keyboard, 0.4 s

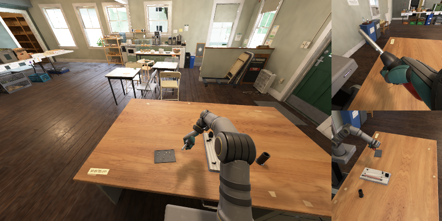R 132 548 363, 2 71 -70, -96 20 18, 0, tips 30 55 86, 16 29 62, 5 28 61. Base. Camera 733, 0 59 80, 100 0 0

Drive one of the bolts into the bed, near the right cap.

> a2 B 0 106 0.0
